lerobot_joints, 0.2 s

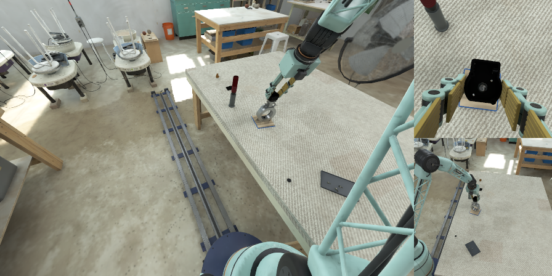R joints 3 26 110 19 27 -41, 825 5 217, 32 13 -94, 37 -93 0, 61. Torso joints 10. Base. Head 12 50. Camera 55 226 675, 63 13 -77, 21 -98 0
{"j1.pos": 3.2, "j2.pos": 26.2, "j3.pos": 109.7, "j4.pos": 19.2, "j5.pos": 26.8, "j6.pos": -41.1, "grip.pos": 34, "t1.pos": 10.2, "forward.pos": 0.0, "left.pos": 0.0, "turn_left.pos": 0.0, "pan.pos": 12.0, "tilt.pos": 50.1}

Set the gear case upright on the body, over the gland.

{"j1.pos": 3.3, "j2.pos": 26.3, "j3.pos": 109.8, "j4.pos": 19.3, "j5.pos": 26.8, "j6.pos": -41.3, "grip.pos": 29, "t1.pos": 10.2, "forward.pos": 0.0, "left.pos": 0.0, "turn_left.pos": 0.0, "pan.pos": 12.0, "tilt.pos": 50.1}
